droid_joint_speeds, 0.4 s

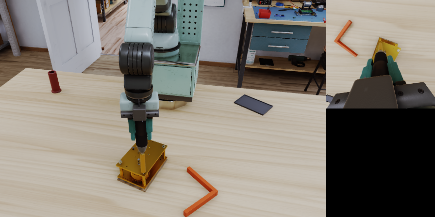R joints -4 43 2 86 -2 52 -7, 549 23 227, -1 0 -100, 25 -97 0, 33. Camera 1126 196 719, -81 -16 -56, -19 98 0

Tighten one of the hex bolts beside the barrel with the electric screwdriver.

[0.00, 0.00, 0.00, 0.01, 0.00, -0.02, 0.00, 1.00]
